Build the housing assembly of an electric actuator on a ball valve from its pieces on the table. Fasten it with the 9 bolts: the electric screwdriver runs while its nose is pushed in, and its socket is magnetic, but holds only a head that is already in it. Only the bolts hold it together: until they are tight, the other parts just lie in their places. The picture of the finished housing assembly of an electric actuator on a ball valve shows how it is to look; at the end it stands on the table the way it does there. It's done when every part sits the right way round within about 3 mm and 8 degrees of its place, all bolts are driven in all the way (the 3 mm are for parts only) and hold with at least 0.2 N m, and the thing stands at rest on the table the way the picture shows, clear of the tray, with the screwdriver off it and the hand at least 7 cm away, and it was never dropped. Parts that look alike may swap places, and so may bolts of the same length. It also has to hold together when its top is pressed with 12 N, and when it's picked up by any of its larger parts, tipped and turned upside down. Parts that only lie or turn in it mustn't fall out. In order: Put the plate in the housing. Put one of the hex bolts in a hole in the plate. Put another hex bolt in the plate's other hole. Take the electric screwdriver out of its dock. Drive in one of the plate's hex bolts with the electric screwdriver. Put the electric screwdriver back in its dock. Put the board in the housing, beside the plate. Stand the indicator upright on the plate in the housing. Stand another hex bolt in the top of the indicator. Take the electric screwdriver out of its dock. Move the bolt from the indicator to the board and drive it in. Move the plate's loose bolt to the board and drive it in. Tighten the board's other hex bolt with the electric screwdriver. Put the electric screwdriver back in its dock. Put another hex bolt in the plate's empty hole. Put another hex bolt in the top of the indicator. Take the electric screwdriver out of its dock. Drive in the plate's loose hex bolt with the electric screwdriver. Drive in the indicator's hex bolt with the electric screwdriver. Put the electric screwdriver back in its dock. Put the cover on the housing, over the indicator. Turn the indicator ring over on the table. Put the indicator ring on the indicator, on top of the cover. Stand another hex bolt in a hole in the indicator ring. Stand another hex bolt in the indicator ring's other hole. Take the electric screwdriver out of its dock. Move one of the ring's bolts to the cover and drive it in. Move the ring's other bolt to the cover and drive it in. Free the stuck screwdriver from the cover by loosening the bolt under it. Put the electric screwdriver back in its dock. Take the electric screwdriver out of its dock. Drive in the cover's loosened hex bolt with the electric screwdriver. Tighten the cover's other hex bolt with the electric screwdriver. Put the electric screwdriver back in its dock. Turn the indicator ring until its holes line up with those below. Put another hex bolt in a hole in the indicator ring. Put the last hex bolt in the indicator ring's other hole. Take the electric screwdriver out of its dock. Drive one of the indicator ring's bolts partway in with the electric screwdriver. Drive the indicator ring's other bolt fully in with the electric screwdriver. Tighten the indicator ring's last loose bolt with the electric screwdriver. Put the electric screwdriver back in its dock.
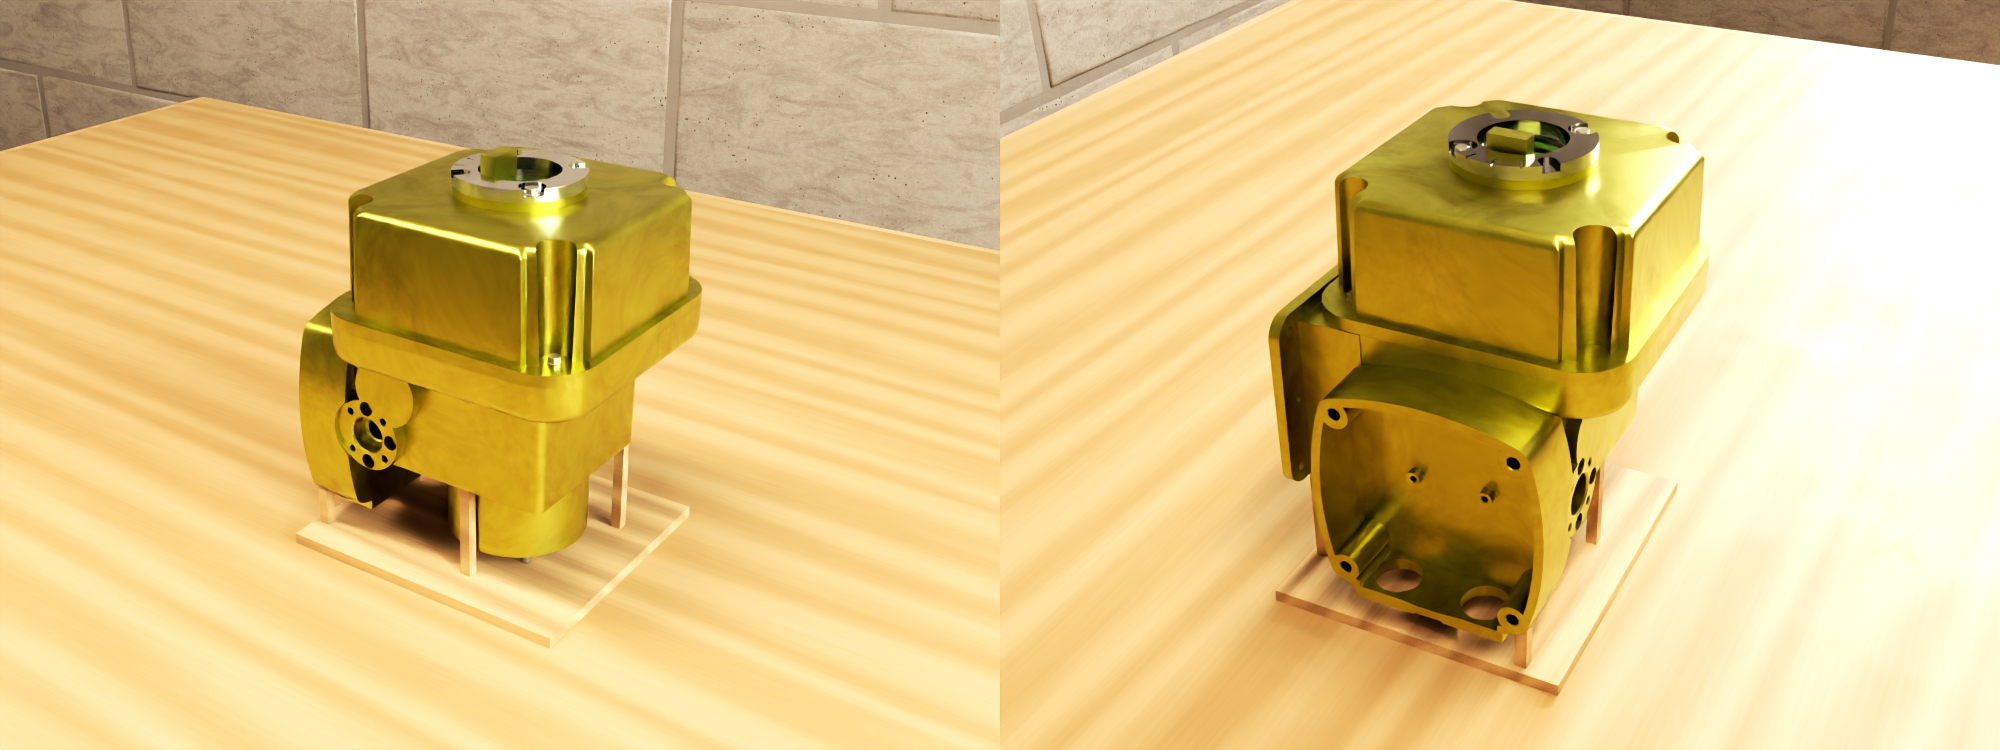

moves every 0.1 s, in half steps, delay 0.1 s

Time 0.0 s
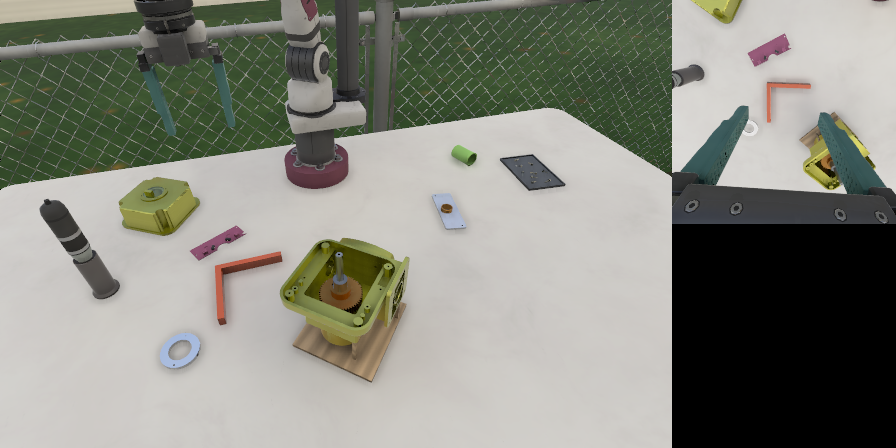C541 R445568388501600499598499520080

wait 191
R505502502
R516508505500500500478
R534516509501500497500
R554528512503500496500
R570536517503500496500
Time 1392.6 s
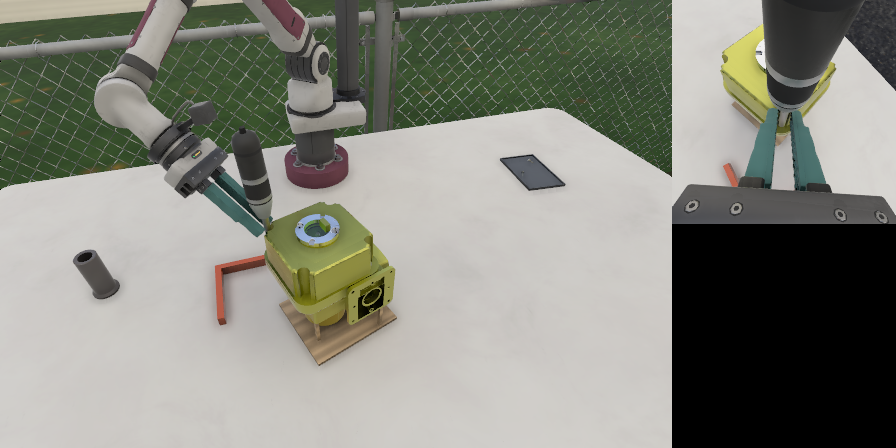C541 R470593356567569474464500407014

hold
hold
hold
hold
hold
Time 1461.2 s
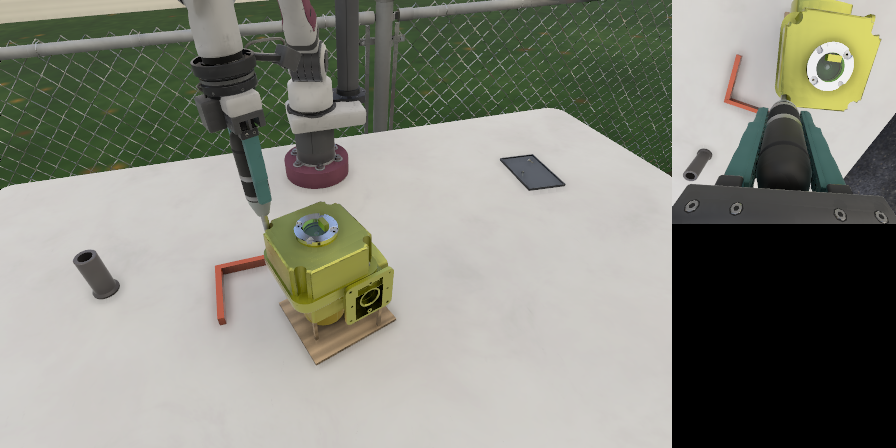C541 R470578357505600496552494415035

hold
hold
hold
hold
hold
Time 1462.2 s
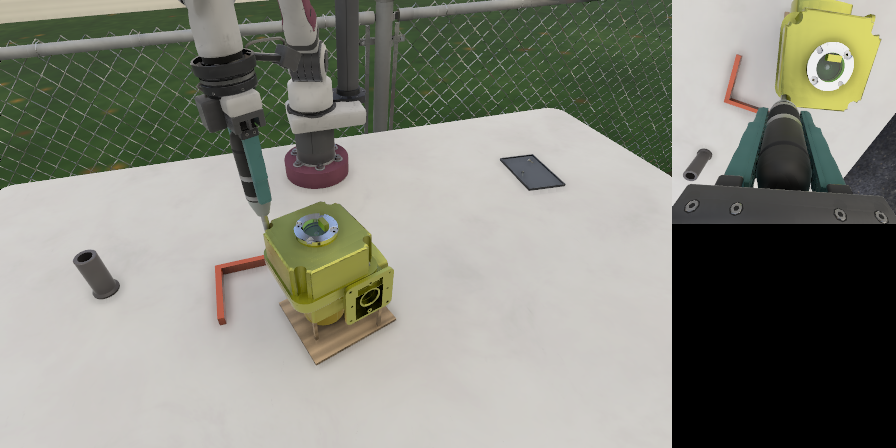C541 R470578357505600496552494415035

R503498494485500494500
hold
hold
hold
hold
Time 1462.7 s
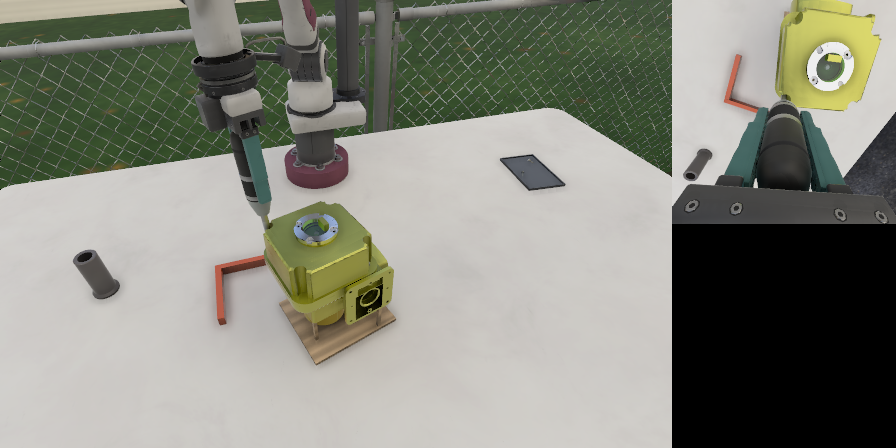C541 R470578357505600496552494415035

hold
hold
hold
hold
hold
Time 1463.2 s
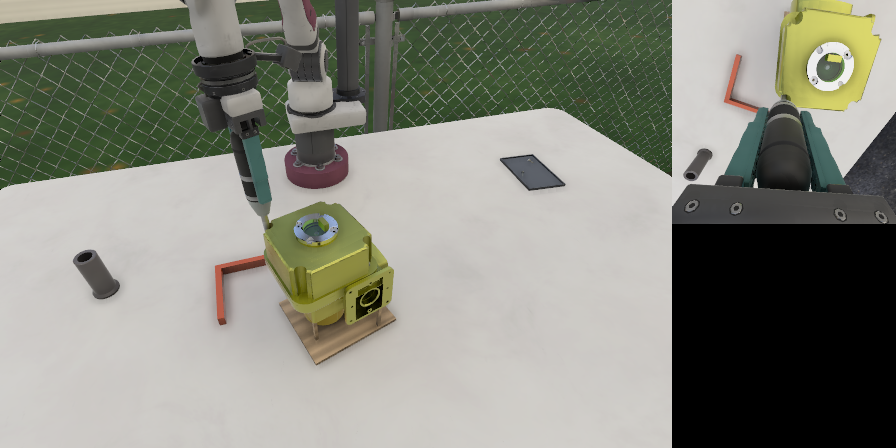C541 R470578357505600496552494415035

R502500495
hold
R502502492
R502506492
R503506494
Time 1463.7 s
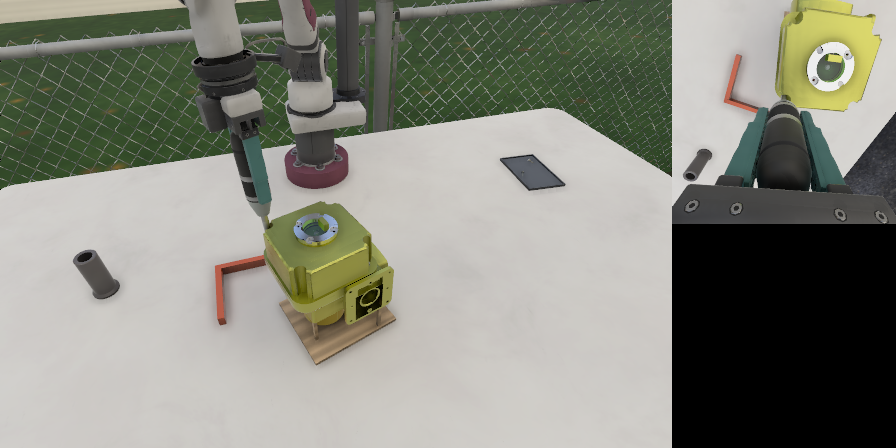C541 R470578357505600496552494415035

R503506494
R502506492486502491500
R502508492
hold
hold
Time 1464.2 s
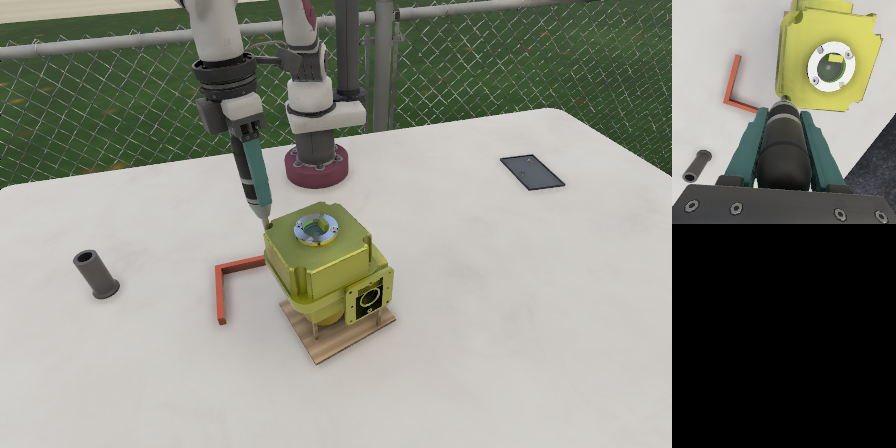C541 R470579357505600496552494415035

hold
hold
hold
hold
hold
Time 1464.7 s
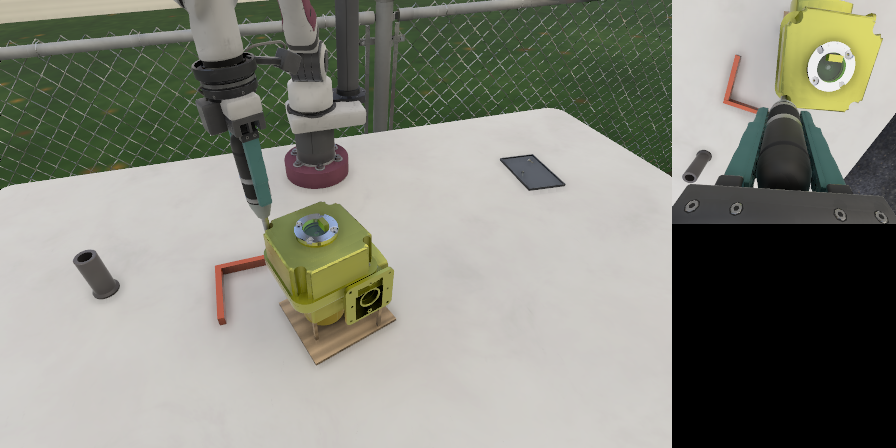C541 R470579357505600496552494415035

hold
hold
hold
hold
hold
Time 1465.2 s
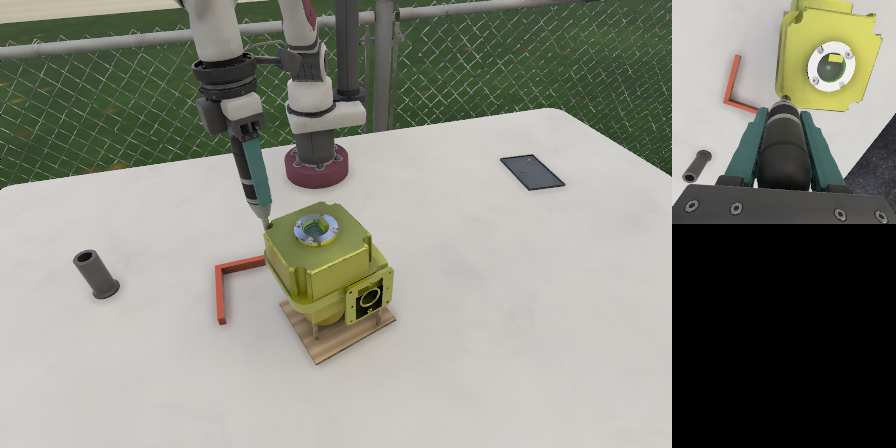C541 R470579357505600496552494415035

R503506494487498493500
R501506493490498494500
R501504493491500496500
R502502495494500497500
R502500495495500498500
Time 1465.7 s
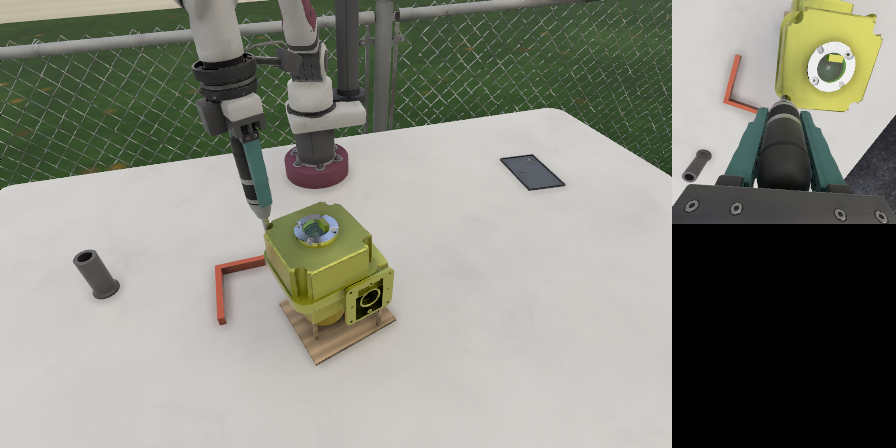C541 R470578357505600497552495415035

R502500495496500500500
R500500496498500501500
R501500497500500500500
R501498497501500502500
R499498498502500504500
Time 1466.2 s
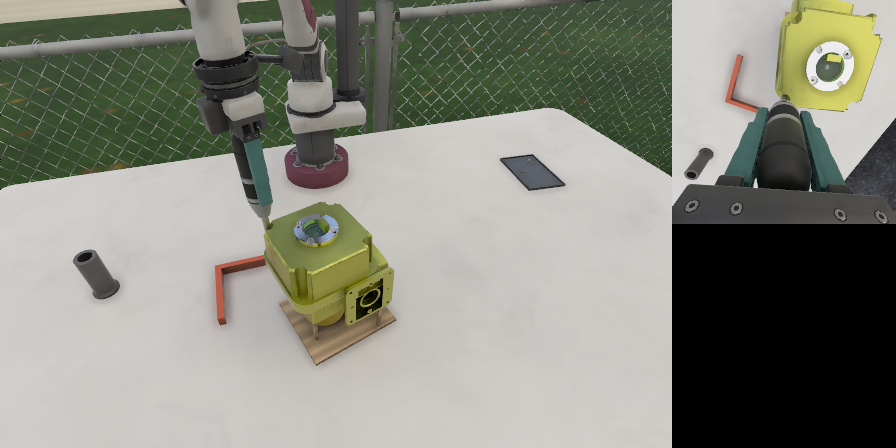C541 R471578356503600499552497415035

hold
R498498501501500502500
hold
hold
hold
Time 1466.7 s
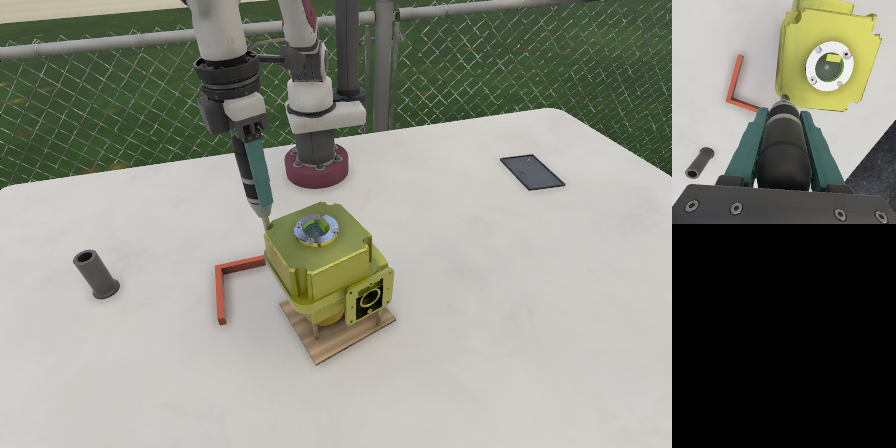C541 R471578356503600499552498415035

hold
hold
R498496501
hold
R498494501
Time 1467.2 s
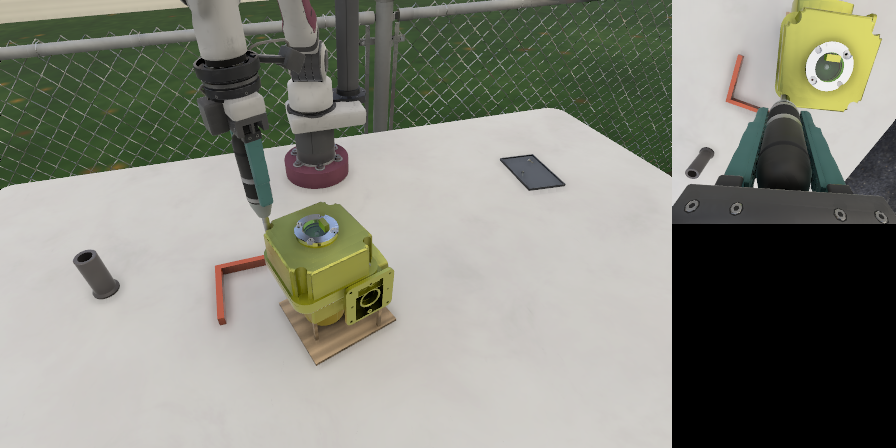C541 R471578356503600499552498415035

R498492501
hold
hold
hold
hold
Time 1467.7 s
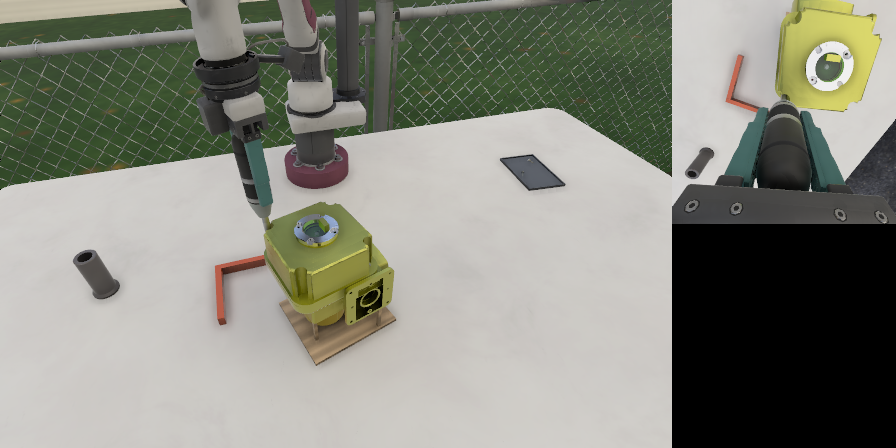C541 R471578356503600499552498415035

hold
hold
hold
hold
hold
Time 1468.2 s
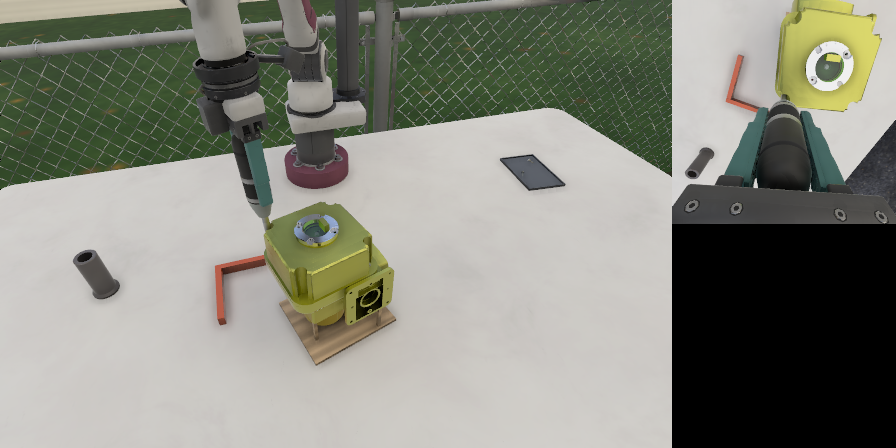C541 R471578356503600499552498415035

R498494501
R498496501
hold
R497498499
hold
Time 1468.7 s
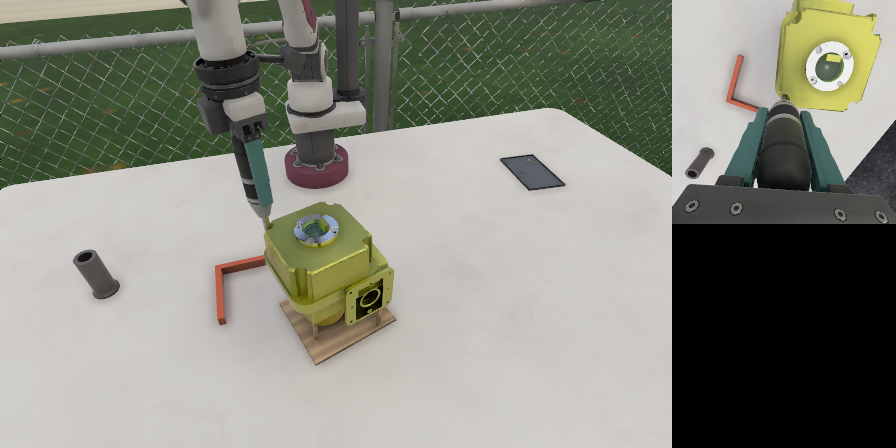C541 R471578356503600499552498415035

hold
hold
hold
hold
R500498500502496504500
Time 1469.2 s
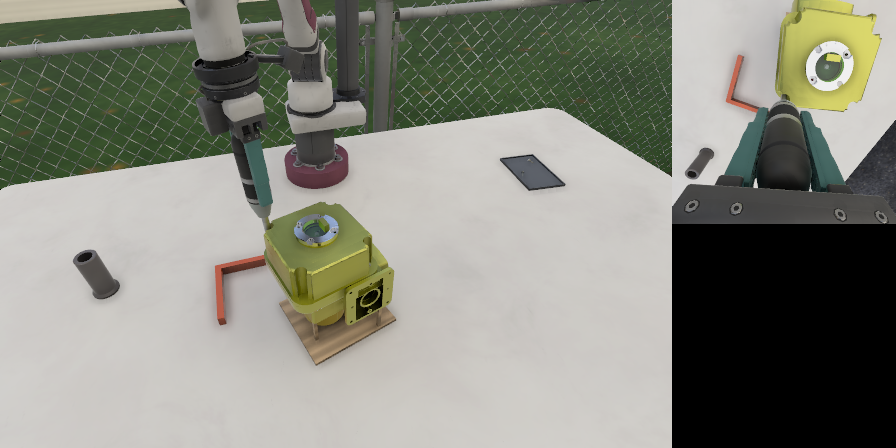C541 R471578356504600499552498415035

R499498498499470503500
R497498499499434503500
R497498499497412504500
R497498499497408504500
R499498498497408504500
